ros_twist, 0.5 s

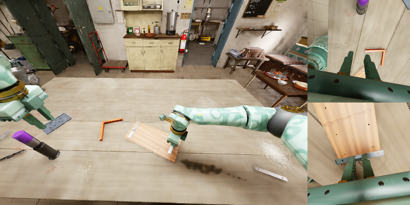R 418 -96 826, 0 -1 -100, 89 -45 0, 17. L 381 402 1033, 0 -1 -100, 100 1 0, 28. Base. Camera 166 3 1336, 73 2 -68, 3 -100 0

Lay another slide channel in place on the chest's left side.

right_twist: {linear: {x: 0.000, y: 0.011, z: -0.016}, angular: {x: 0.00, y: 0.00, z: 0.07}}
right_gripper: {position: 0.000}
left_twist: {linear: {x: 0.000, y: 0.000, z: 0.000}, angular: {x: 0.00, y: 0.00, z: 0.00}}
left_gripper: {position: 0.028}
cmd_vel: {linear: {x: 0.000, y: 0.000}, angular: {z: 0.000}}
